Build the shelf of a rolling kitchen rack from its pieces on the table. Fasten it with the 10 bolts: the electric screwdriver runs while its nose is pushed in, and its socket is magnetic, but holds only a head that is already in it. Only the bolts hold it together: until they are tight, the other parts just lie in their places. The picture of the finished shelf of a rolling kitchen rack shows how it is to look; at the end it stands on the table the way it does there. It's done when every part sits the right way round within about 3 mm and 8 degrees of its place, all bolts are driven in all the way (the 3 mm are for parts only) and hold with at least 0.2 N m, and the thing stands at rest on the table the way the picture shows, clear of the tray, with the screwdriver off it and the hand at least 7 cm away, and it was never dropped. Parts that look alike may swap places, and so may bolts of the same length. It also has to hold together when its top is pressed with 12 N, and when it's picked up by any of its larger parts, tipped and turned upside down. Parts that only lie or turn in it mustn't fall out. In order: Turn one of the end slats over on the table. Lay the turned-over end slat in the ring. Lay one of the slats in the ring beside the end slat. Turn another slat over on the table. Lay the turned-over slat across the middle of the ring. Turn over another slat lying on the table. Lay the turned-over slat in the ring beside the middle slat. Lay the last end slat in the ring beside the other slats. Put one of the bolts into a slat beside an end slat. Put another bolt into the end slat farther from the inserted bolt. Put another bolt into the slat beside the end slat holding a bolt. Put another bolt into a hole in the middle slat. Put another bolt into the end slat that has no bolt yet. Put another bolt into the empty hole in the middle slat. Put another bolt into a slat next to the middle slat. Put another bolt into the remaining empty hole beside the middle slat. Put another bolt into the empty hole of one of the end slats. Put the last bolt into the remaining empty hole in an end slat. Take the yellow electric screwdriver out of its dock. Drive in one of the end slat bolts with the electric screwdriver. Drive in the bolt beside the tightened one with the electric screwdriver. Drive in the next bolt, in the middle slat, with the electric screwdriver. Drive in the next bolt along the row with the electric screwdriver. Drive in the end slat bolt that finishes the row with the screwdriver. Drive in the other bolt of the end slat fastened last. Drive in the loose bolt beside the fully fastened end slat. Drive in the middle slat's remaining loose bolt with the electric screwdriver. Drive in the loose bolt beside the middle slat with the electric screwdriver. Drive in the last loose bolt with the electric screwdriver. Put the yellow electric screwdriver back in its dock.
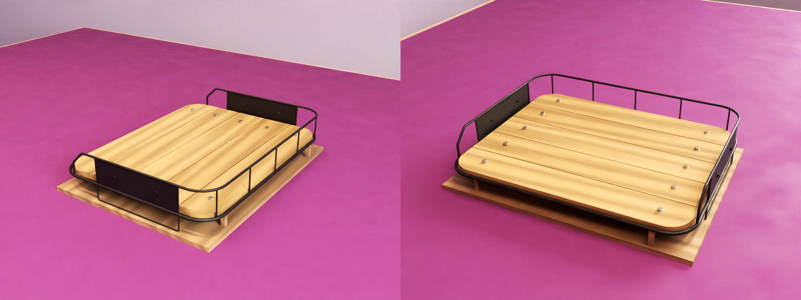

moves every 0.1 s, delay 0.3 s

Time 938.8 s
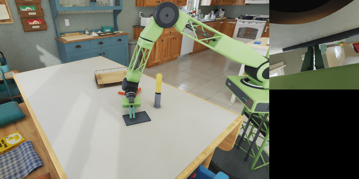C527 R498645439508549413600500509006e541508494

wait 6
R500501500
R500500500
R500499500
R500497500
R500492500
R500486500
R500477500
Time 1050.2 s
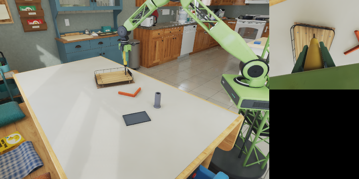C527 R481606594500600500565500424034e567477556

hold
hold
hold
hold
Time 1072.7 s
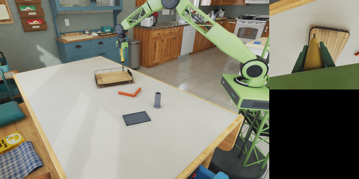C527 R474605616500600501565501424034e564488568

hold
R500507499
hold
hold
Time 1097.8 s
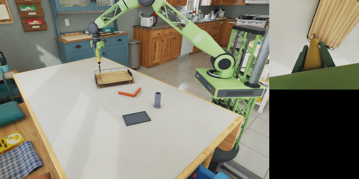C527 R424600597500600500582500443034e523483572

R496502501
R499501500
hold
hold
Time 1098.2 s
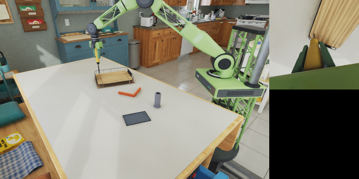C527 R421601599500600500582500443034e521486573

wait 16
R500500500
R500502500
R500504500
R500504500
R500503500
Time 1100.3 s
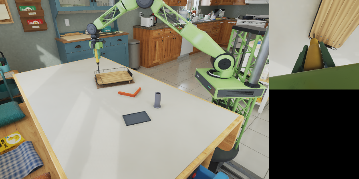C527 R421602599500600500582500443034e520487573

R500503500
R500504500
R500505500
R500505500
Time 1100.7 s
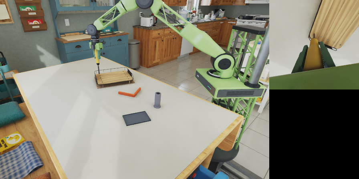C527 R421603599500600500582500443034e520487573

hold
R500505500
hold
R500505500
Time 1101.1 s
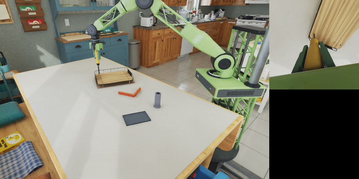C527 R421604599500600500582500443034e520488573

R500505500
R500505500
R500505500
R500506500
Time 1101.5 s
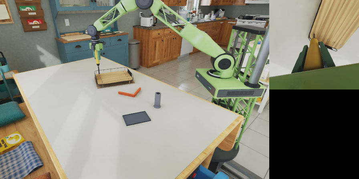C527 R421605599500600500582500443034e519488573

hold
hold
R500506500
hold
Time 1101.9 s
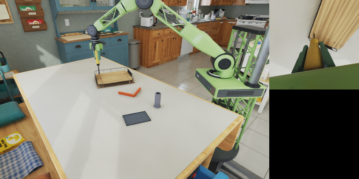C527 R421605599500600500582500443034e519488573

R500507500
hold
hold
hold
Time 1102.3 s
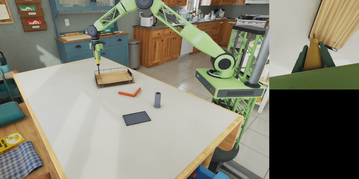C527 R421605599500600500582500443034e519488573

hold
hold
hold
hold
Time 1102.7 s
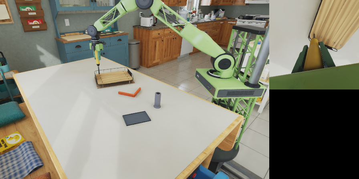C527 R421605599500600500582500443034e519488573

hold
R499507500
hold
hold
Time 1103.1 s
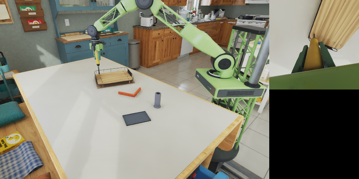C527 R421605599500600500582500443034e519488573

R500506500
hold
R500507500
hold
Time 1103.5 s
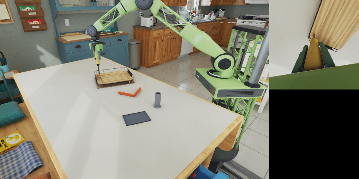C527 R421606599500600500582500443034e519488573

hold
hold
hold
hold
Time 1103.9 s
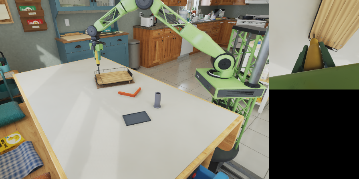C527 R421606599500600500582500443034e519488573

hold
hold
hold
hold
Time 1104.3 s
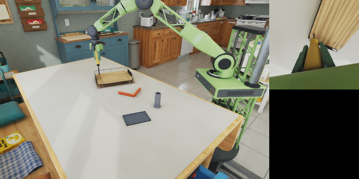C527 R421606599500600500582500443034e519488573

hold
hold
R500506500
R500507500
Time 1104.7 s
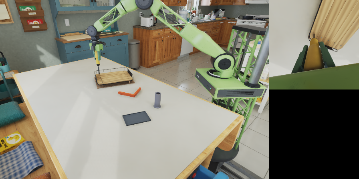C527 R421606599500600500582500443034e519488573

hold
hold
hold
hold
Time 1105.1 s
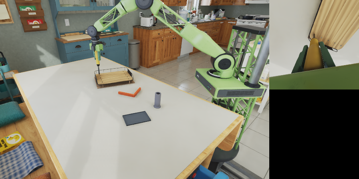C527 R421606599500600500582500443034e519488573

hold
hold
R500507500500500500500
hold
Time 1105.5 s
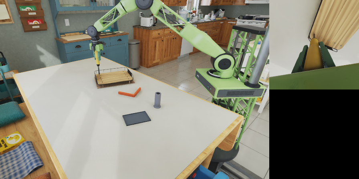C527 R421606599500600500583500444034e519488573

hold
hold
hold
hold
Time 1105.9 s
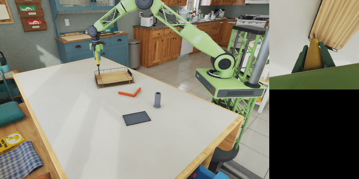C527 R421606599500600501583500444034e519488573

R499506500
hold
R500507500
hold
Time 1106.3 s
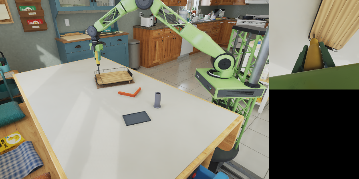C527 R421606599500600500583500444034e519488573

hold
hold
hold
hold
